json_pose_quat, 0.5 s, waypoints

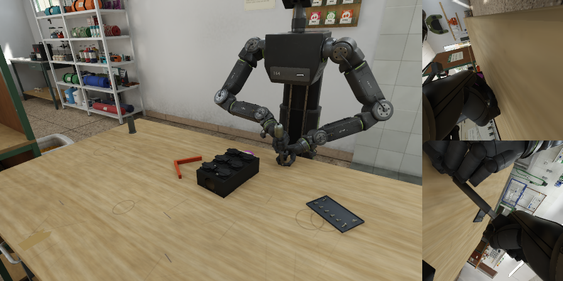R 489 107 111, 91 17 -38, -22 97 -8, 0, tips 31 55 85, 16 28 62, 5 26 63, -7 23 60, -18 23 59. L 408 103 4, 85 2 -53, -2 100 0, 0, tips 15 -34 90, 16 -45 91, 6 -38 53, -9 -36 47, -18 -35 43. Base. Camera 1338 426 577, -72 -55 -42, -59 81 -5
{"right": {"position": [0.489, 0.107, 0.111], "rotation": [0.555, -0.113, 0.823, 0.029], "gripper": 0.000, "thumb": [0.031, 0.055, 0.085], "index": [0.016, 0.028, 0.062], "middle": [0.005, 0.026, 0.063], "ring": [-0.007, 0.023, 0.060], "little": [-0.018, 0.023, 0.059]}, "left": {"position": [0.408, 0.103, 0.004], "rotation": [0.484, -0.009, 0.875, 0.004], "gripper": 0.000, "thumb": [0.015, -0.034, 0.090], "index": [0.016, -0.045, 0.091], "middle": [0.006, -0.038, 0.053], "ring": [-0.009, -0.036, 0.047], "little": [-0.018, -0.035, 0.043]}, "base": [0.000, 0.000, 0.000]}

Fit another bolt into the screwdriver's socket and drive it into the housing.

{"right": {"position": [0.488, 0.108, 0.108], "rotation": [0.554, -0.113, 0.824, 0.029], "thumb": [0.029, 0.058, 0.084], "index": [0.018, 0.037, 0.045], "middle": [0.004, 0.038, 0.047], "ring": [-0.008, 0.036, 0.042], "little": [-0.018, 0.033, 0.038]}, "left": {"thumb": [0.016, -0.038, 0.087], "index": [0.017, -0.040, 0.088], "little": [-0.018, -0.035, 0.044]}}
